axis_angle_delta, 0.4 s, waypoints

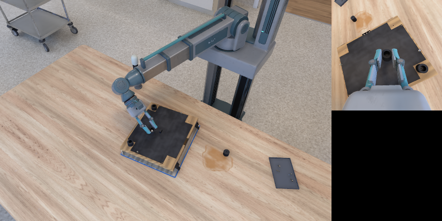R 720 -17 127, 7 75 -65, 97 -21 -14, 26. Base. Camera 1215 450 1032, -52 -40 -76, -59 80 -2

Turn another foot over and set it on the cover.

position: 4.0 9.9 -1.2; rotation: 0.65 -0.46 0.60 15.8; gripper: 0.0
base: 0.0 0.0 0.0
